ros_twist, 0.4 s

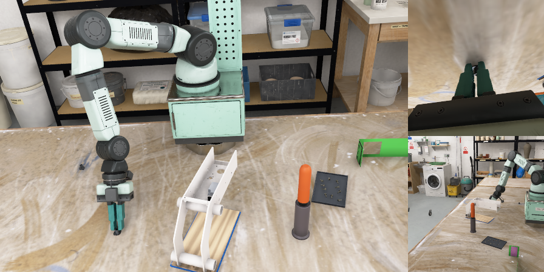R 447 -258 778, 50 0 -87, -1 100 0, 11. Camera 1247 88 1579, -84 -8 -54, -4 100 -8

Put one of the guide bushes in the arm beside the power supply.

twist: {linear: {x: 0.000, y: 0.000, z: 0.038}, angular: {x: 0.00, y: 0.00, z: 0.00}}
gripper: {position: 0.000}
